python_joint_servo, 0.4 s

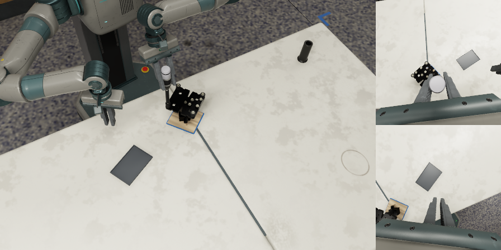R joints 98 51 -80 106 -81 104 -82, 573 -303 964, -1 0 -100, -67 -74 0, 12. L joints 106 9 -81 97 -93 97 -97, 599 -70 1032, 35 -3 -94, -9 -100 0, 33. Torso joints 577. Base. Camera 1322 -527 2128, -42 32 -85, 59 81 1
right.servo_j([1.703, 0.892, -1.389, 1.842, -1.410, 1.823, -1.429])
right.gripper.move(0.012)
left.servo_j([1.853, 0.149, -1.417, 1.694, -1.627, 1.689, -1.691])
left.gripper.move(0.033)
torso.move(0.577)
base.move(0.000, 0.000, 0.000)

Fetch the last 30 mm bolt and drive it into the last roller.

right.servo_j([1.703, 0.891, -1.389, 1.841, -1.410, 1.823, -1.430])
left.servo_j([1.846, 0.148, -1.421, 1.694, -1.630, 1.685, -1.691])
left.gripper.move(0.018)
